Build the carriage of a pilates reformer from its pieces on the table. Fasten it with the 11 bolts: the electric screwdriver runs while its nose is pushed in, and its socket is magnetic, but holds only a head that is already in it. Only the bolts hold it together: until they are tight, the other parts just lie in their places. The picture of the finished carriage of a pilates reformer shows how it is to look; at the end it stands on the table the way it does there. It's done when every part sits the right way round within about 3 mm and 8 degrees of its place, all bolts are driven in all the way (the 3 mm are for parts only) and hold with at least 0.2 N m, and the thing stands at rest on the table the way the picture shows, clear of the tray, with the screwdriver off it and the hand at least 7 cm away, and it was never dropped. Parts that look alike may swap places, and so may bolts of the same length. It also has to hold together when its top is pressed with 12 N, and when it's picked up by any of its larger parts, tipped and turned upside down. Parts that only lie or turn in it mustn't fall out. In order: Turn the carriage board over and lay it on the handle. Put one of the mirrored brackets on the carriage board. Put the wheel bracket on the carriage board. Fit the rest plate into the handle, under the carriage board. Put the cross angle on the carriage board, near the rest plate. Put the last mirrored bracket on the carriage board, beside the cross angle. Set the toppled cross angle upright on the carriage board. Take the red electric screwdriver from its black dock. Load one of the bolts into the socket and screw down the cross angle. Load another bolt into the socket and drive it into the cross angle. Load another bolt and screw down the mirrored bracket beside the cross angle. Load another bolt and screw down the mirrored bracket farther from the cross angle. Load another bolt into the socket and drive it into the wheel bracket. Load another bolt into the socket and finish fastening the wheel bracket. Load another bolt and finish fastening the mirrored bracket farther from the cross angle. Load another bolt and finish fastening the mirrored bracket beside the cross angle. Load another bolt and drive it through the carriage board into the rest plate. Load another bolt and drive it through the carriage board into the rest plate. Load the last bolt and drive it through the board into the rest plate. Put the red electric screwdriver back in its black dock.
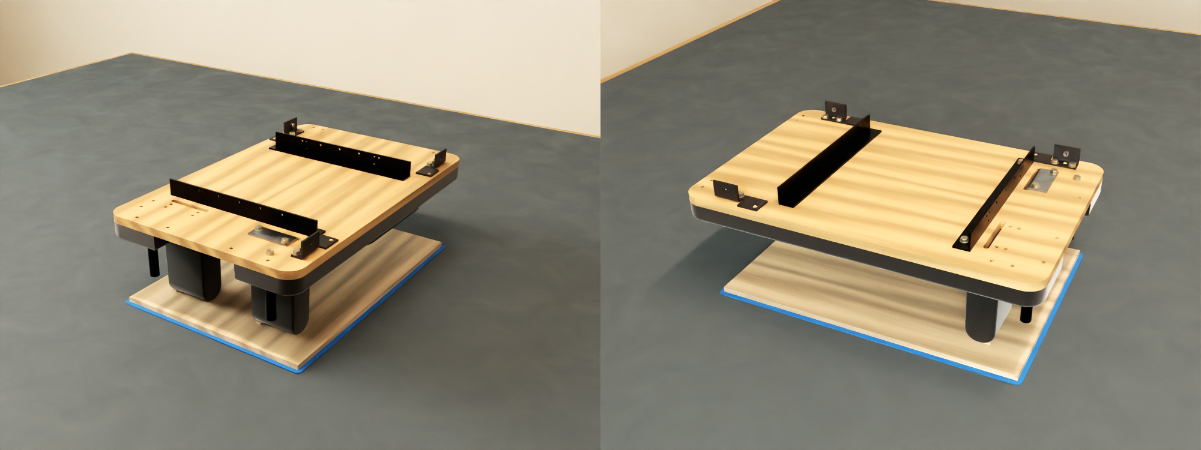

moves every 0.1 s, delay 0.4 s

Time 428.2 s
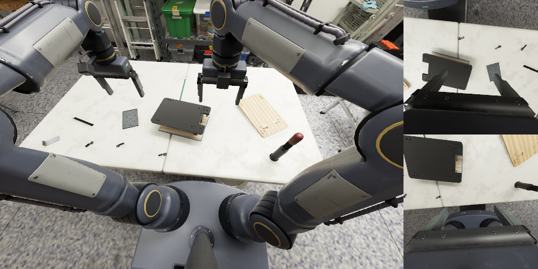C558 R514582335499600500599501490110e560530272 L430587349500600500400500510110e423533272

R501499499 L501499499
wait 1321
R501502499500502500492
R506508501500507500500
R512515504500514500484
R518520506500520500500
R520523506500523500479
R523527507501526500500
R524528507501527500492
R525528507500527500500
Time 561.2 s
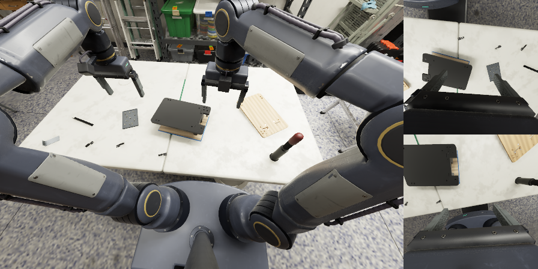C558 R517587336499600499597501476099e561530272 L430587349500600500400500510110e423533272

R524528507500526500492
R525529507500527500500
R525528506501527500491
R525526507501526500500
R525526507500526500492
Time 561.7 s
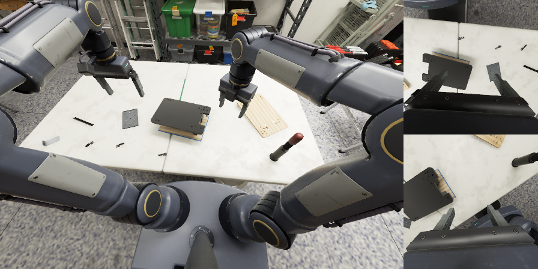C558 R528600340499600500578501437077e564530271 L430587349500600500400500510110e423533272

R524528507500526500500
R525530507500527500492
R526529507500527500500
R526526507501526500491
R526526506501526500500
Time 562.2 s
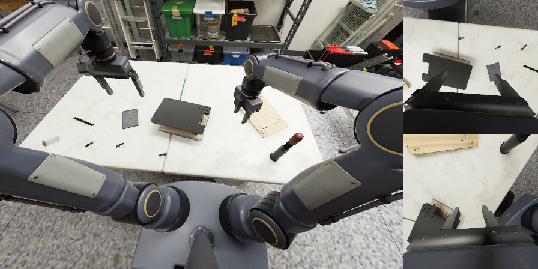C558 R542617345499600500534500406052e564531274 L430587349500600500400500510110e423533272

R524526504500526500492
R523526504500526500500
R523527505501527499492
R523528506501527499500
R523529508500526500492
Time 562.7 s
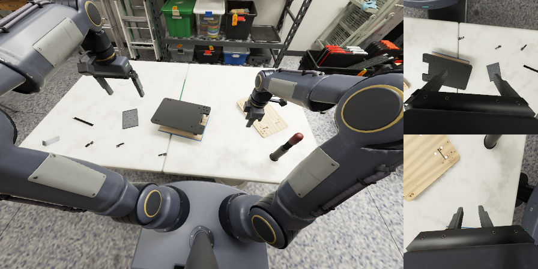C558 R556632349499600500485500401029e563533281 L430587349500600500400500510110e423533271

R524528510500526500500
R525527509500527500495
R523525508501526500500
R523523507501524500495
R520520506501521500500
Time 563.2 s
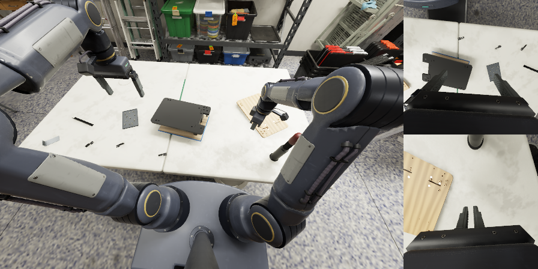C558 R568647353499600500439500421011e561538291 L430587349500600500400500510110e423533271

R517516504500516500500
R509509501500508500500
hold
hold
hold
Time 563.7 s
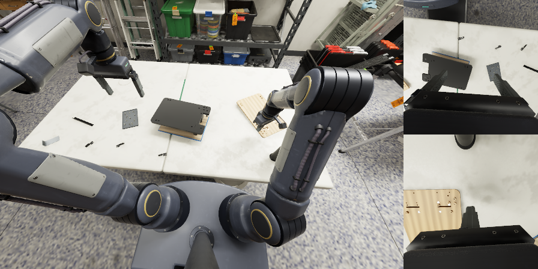C558 R580660357499600501411500454000e561546303 L430587349500600500400500510110e423533271

hold
R500503500
R500507499
R500512499
R500516499
R502517500
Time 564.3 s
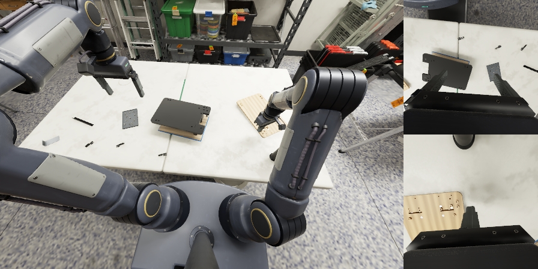C558 R582662357499600501409500458000e562547305 L430587349500600500400500510110e423533271

R504516500
R508512502500499500500
R512508503500497500500
R517503504501495500500
R522501503501492500500
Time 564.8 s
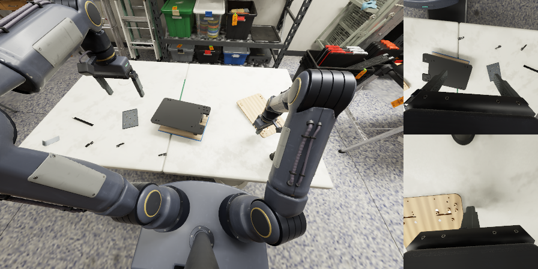C558 R582668357499600500409500458000e562551309 L430587349500600500400500510110e423533271

R527500503500490500500
R527500503500489499500
R526499505501489500500
R526498505500489500500
R526499505500489500500
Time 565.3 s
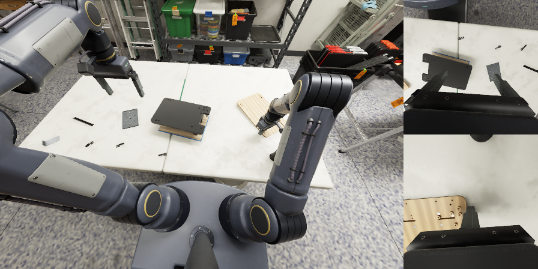C558 R589672359499600501413500452000e567555312 L430587349500600500400500510110e423533271

R523500506500489500500
R523500507501489499500
R523500508501489499500
R522500509500490500500
R522499510500489500500
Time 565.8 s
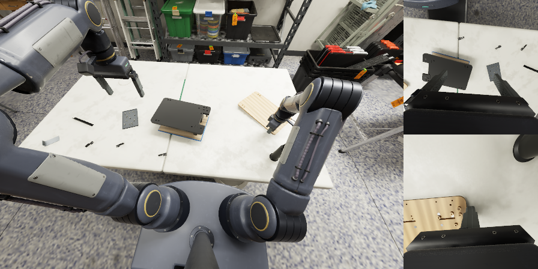C558 R601672362499600500423500436000e576559312 L430587349500600500400500510110e423533271

R521499511500489500500
R523500512501489500500
R520501512501489500500
R520500512501490499500
R514500510500492499500
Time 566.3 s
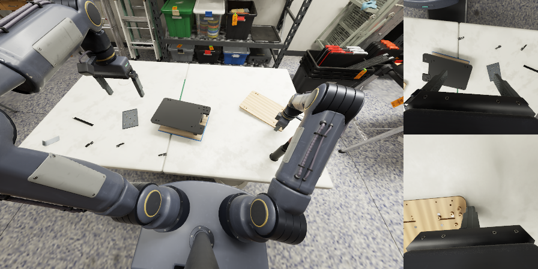C558 R614672366499600500439500421000e583564314 L430587349500600500400500510110e423533271

R511499507500494500500
R505494502500496500500
R501487498
R498478497
R498471497
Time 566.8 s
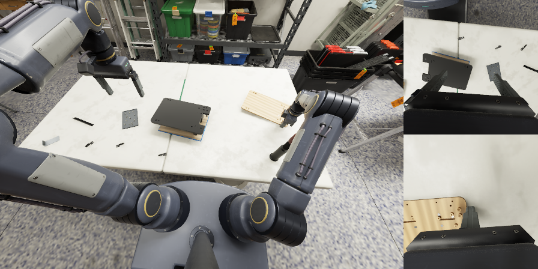C558 R624672372500600501454501411000e589572316 L430587349500600500400500510110e423533271

R499467498
R499467498
R500477498
R500488499
hold
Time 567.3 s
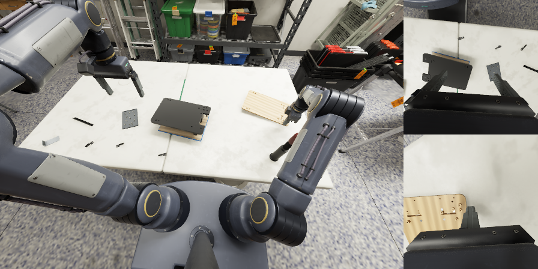C558 R625664373500600501458501409000e589568313 L430587349500600500400500510110e423533271

hold
R499500499
hold
hold
hold
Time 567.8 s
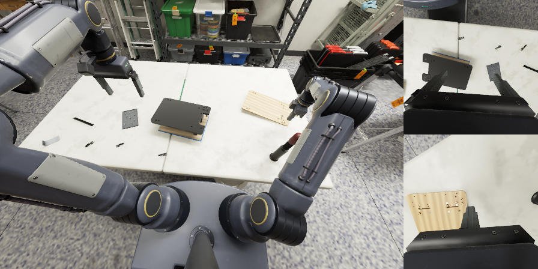C558 R625655372500600501458500409000e587564311 L430587349500600500400500510110e423533271

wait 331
R499499499500499500527
R495496500498495497500
R491492502496491493540
R486489503493486490540
R482488503491482488540
R481487504491481486540
R482486504491480485540
R482486505491480486540
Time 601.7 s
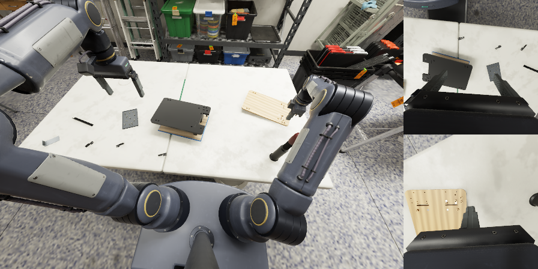C558 R624654373503600499462500407000e584563312 L429587349500600500400500510110e423533271

R482486506490480486540
R481488506490480485534
R481489507490479485500
R481491508490480486500
R481494509490480486500
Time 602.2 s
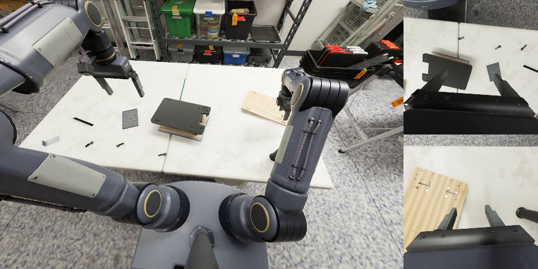C558 R614647375531594488497488401074e570560315 L430587349500600500400500510110e423533271

R481497509490480486500
R480498509490479485500e473505503
R479497508491480485500
R480497508491480486500
R479498509490480486500
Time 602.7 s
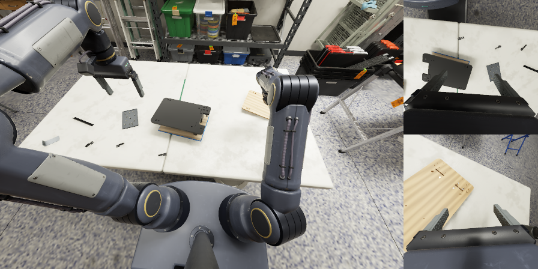C558 R604642380559580489527467410108e554560318 L430587349500600500400500510110e423533271

R480499509491480486500
R480499510491480486500
R480498510491480486500
R479501510490480486500
R478505510491480486500
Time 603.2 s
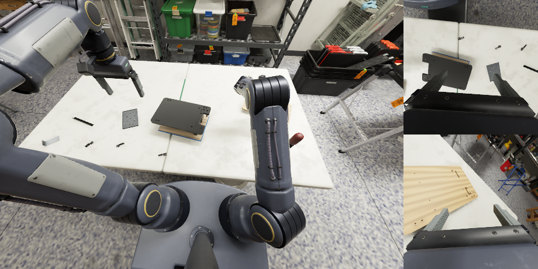C558 R593641385580560502546442432108e539562318 L430587349500600500400500510110e423533271

R478508509491480486500
R477510509490479486500
R477511509490480486500
R475512510491480486500
R475512510491480486500
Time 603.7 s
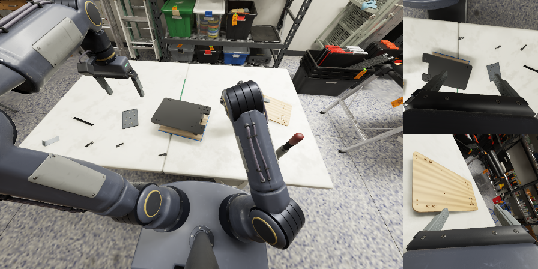C558 R582642391588540525547421462108e525566317 L430587349500600500400500510110e423533271

R477511509491481487500
R480510508493484489500
R484508507494487491500
R490505504496492495500
R497501500499497498500
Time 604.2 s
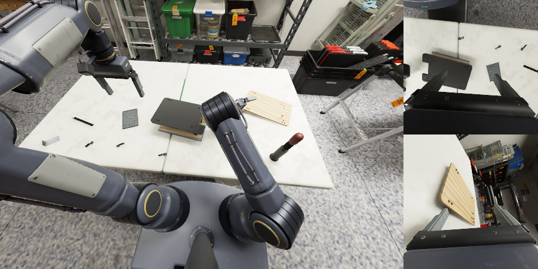C558 R569648396582525552532406494108e511574315 L430587349500600500400500510110e423533271

hold
hold
hold
hold
hold
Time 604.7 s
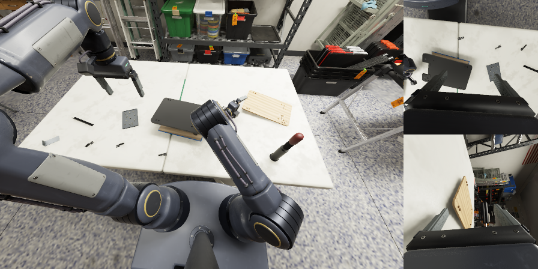C558 R562655398573520566519402508108e505583311 L430591346500600500400500509110e424536268

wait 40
R503502502
R507506506
R510509509500499500500
R512509511
R513507512
R513506511
R512504511
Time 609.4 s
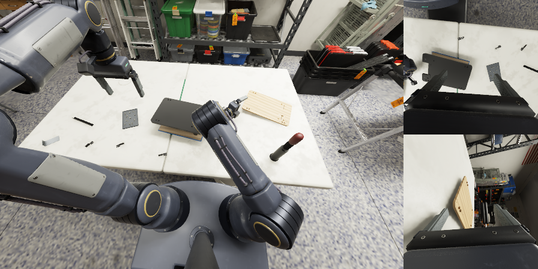C558 R563657399573519566519402508108e506584313 L430591347500600500400500509110e424536268

R513501511
R514499510
R513498509
R511498508
R509499507
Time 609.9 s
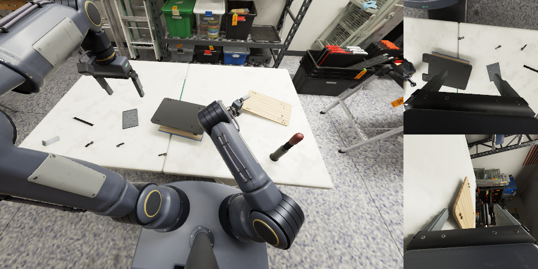C558 R570657408573519566519402508108e510586320 L430587349500600500400500510110e423533271

R506500504
R503500501
hold
R500499499500500501460
R500499499500500501460
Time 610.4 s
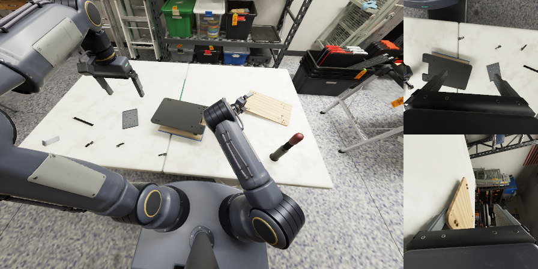C558 R575657412573519566519402508108e514588323 L430587349500600500400500510110e423533271

R501499499500500500460
hold
hold
R501499499500500500460
R501499499500500500460
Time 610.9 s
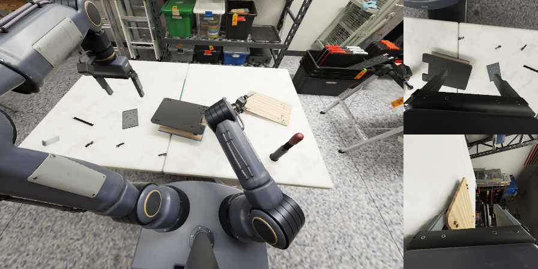C558 R575657413573520566519402508108e515588323 L430587349500600500400500510110e423533271

R501499499500500500460
R501498499500500500460
R501498499501500500460
R501499499501500500462
R501500499500500500500
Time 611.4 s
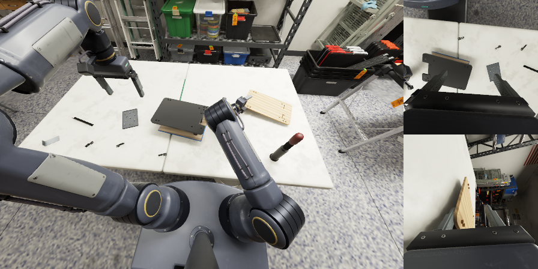C558 R575658413572520567519402508067e516589323 L430588347500600500400500508110e425534269

hold
hold
hold
hold
hold
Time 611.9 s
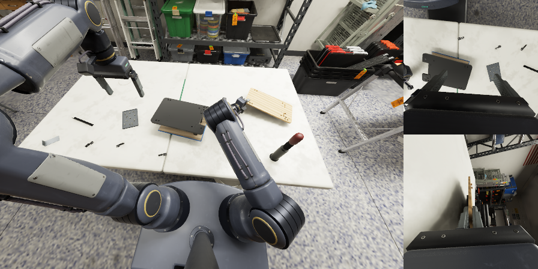C558 R575658413572519567519402508007e516589323 L430588347500600500400500508110e425534269

R501499499
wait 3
R502496499500500502500
R506485500500500505500
R510474501500501510500
R514463501500501514500
R516460500500501515500
R519459501499501516500
R522459503499501517500
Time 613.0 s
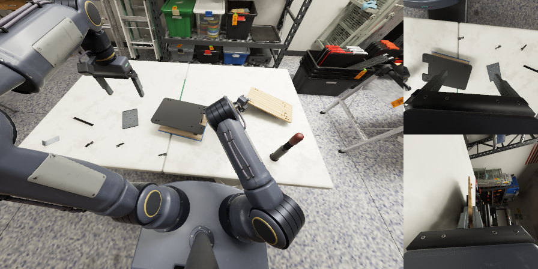C558 R577655411572523566523403508007e515587321 L429589348500600500401500510110e423534270

R525461503500501517500
R527463502500501517500
R529463501500500517500
R531462501500500517500
R533463501501500517500
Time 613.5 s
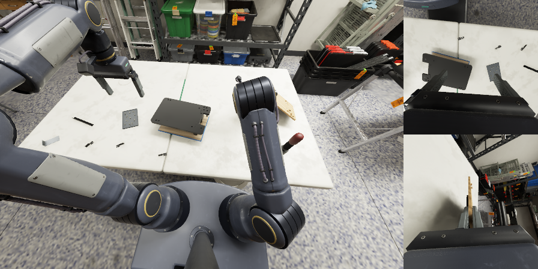C558 R584638413564541565547412509007e533565314 L430591346500600500400500509110e424536268

R531465500501500516500
R525465498500498516500
R514465496499496516500
R498465492499493515500
R482466488498490515500 L502500500501501500500
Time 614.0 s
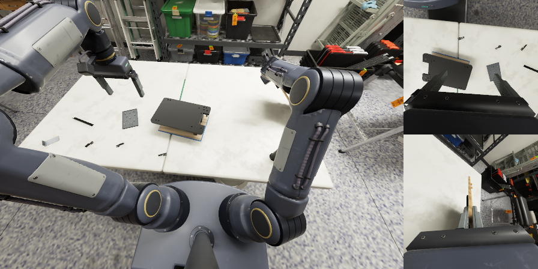C558 R601613415548560564574433508007e561548306 L430587349500600500400500510110e423533271

R468468483497488516500 L507502500503504500500
R461471481496486517500 L515505502505509501500
R458473479495485517500 L527508503507514501500
R456476478493485517500 L539511505510518501500
R455482476492485517500 L545513506512521501500
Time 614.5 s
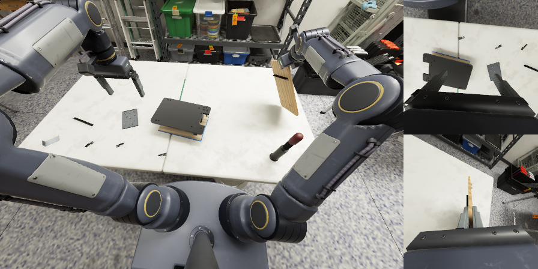C558 R600596412517574565589460521007e582548297 L431588348500600501400500510110e425534269

R455488475491485517500 L547514507512523502497
R455496474489484518500 L548515506512524502500
R456505475488484517500 L548514505512523501500
R457512474487485516500 L549514505513523501500
R457516472486485515500 L549514505513523501496
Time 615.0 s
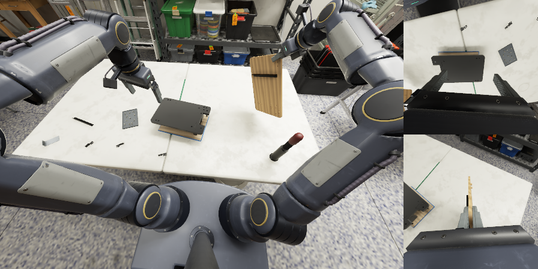C558 R580583402480580556589491545007e586546291 L446592352500599515407495536110e423532268

R457520471484484515500 L549514505513524501506
R459523473484485514500 L547513504512523501500
R460526474485486512500 L548513505512523501500
R461529474485486511500 L550513505513524501500
R466531477485487509500 L548513504512523501500
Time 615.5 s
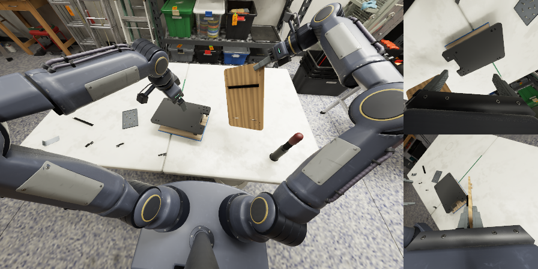C558 R555587387439576524567533567007e589549294 L475601356509592537434477572106e424532271

R470532480486489508500 L545513504511522501503
R474528484489491506500 L540511504510519500500
R480521488491493505500 L530507502508514500500
R489509493 L514502500
L503500500501502500495
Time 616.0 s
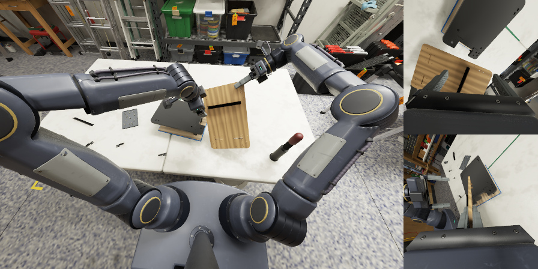C558 R535602374423563487539562568007e590558303 L500609359526583549470459586106e429532280

hold
R500499499
hold
R500499499498500501500 L500499499
hold
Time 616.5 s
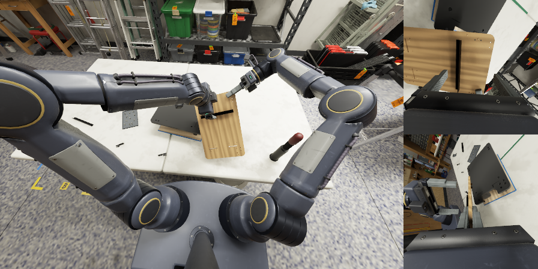C558 R528610370422557474530570565007e591564309 L511612359533579552484451586109e435534285

hold
hold
hold
hold
hold
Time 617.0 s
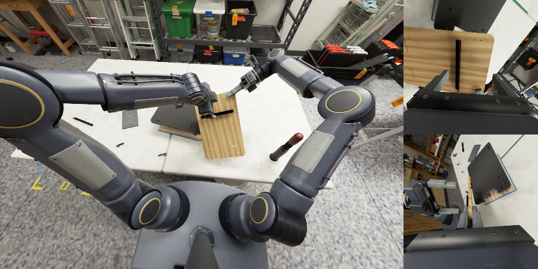C558 R528610370421556474529571564007e591565310 L511612359533579552483451586104e435534285

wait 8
L500500500
L503504504501500500500
L506509509
L507512512
L507512512
L505510509
L503506506501500500500
L501503502
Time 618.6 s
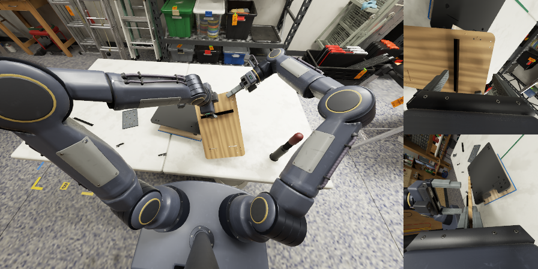C558 R528609371421556475530571564007e590564309 L512613362534579552485450586104e435534289

L500500500
hold
L499499499500500500460
L499499499500500500460
L500499499500500500460
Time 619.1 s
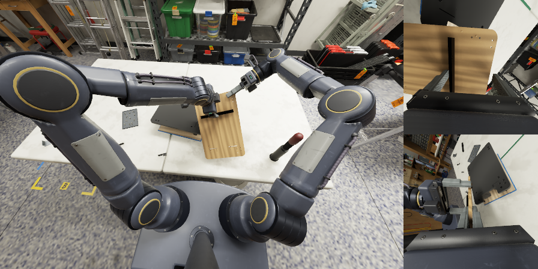C558 R528610370421556474529571564007e591564310 L515619366533579553483450585104e441536293

hold
hold
L499500499500500500460
R499499498 L499500499500500500490
L499500499500500500490
L499499499500500500490
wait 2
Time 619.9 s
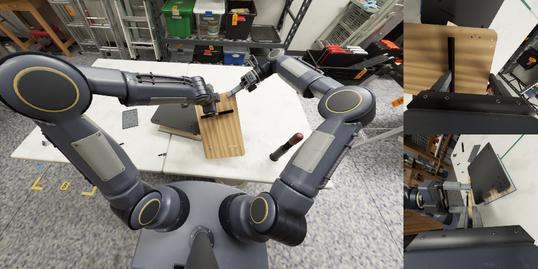C558 R528610370421556474529571564007e591565310 L515619366533579552484450585086e441536293

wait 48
R500499499500500500523
hold
hold
hold
hold
hold
R501498499
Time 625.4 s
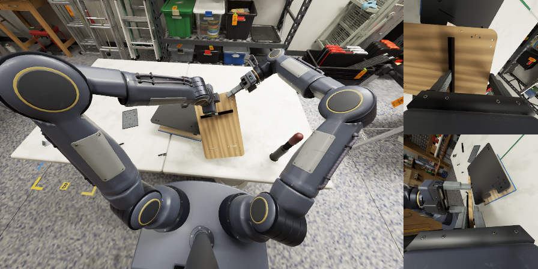C558 R528610370421556474530571564021e591564310 L515619366532579553484450585086e441536293

R507493501
R514487503
R522482506 L499500499499499500500
R527478508500500499503 L496501500498498499500
R527476508500501499500 L487504502495494499500
R521477505500504498487 L476506505492490498500
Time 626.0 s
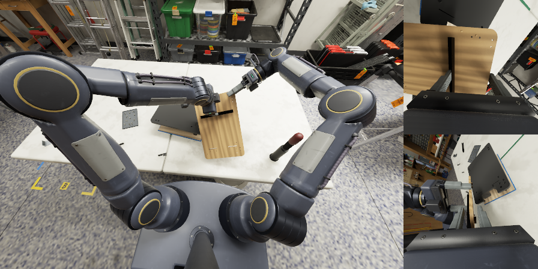C558 R531609371421556474529571564030e591564310 L515619366532579553484450585086e441536293

R509480498499509496500 L464508509489485498500
R496483489498514494478 L456510511487481498500
R480487480497519491500 L453512512485479497500
R469491474496523489477 L453513513485479497500
R465496471497525488500 L451514514484478497500
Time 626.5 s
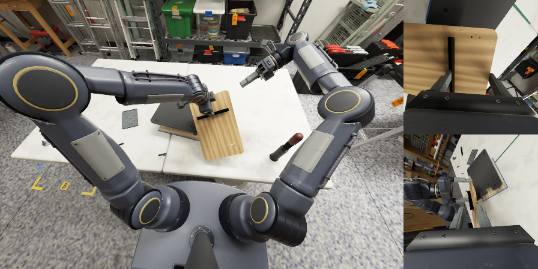C558 R543597375422558477534570563030e591565310 L508622368528582549473457586086e439537294

R466502471497525488500 L452513514484478497500
R468510472497525489500 L453513514484478497500
R467514472497525489500 L452514515484478497500
R468516471496525488500 L453514514484479498500
R467517470496525488500 L454514513484479498500
